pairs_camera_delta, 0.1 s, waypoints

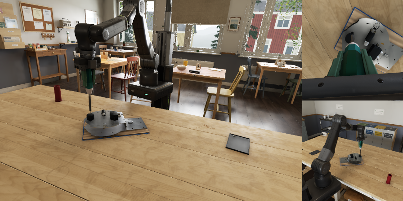R -294 -83 861, -7 93 35, 63 -23 74, 31. Base. Camera 1227, 5 -94 -34

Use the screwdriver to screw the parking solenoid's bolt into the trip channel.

position x=+0 y=-1 z=-1 rotation rx=+0.0 ry=+0.5 rz=-0.1 grip=-30 | base forward=+0 left=-1 turn_left=+0.0
